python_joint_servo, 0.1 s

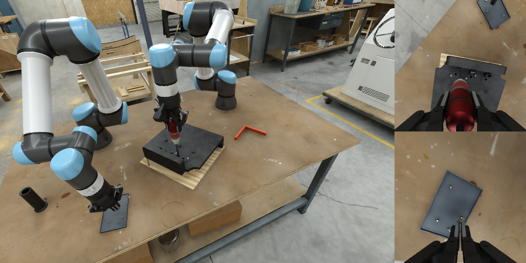R joints -13 16 115 126 82 -28, 575 -366 69, -6 16 -99, -25 95 17, 2. L joints 38 19 80 99 90 -8, 473 -73 265, 0 1 -100, -72 -69 -1, 37. Camera 1076 -218 724, -72 29 -63, 41 91 -5
right.servo_j([-0.225, 0.277, 2.009, 2.193, 1.431, -0.494])
right.gripper.move(0.002)
left.servo_j([0.667, 0.336, 1.390, 1.733, 1.579, -0.135])
left.gripper.move(0.037)

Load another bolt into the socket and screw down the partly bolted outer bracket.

right.servo_j([-0.225, 0.322, 1.919, 2.025, 1.407, -0.400])
left.servo_j([0.667, 0.336, 1.400, 1.743, 1.578, -0.138])
left.gripper.move(0.027)
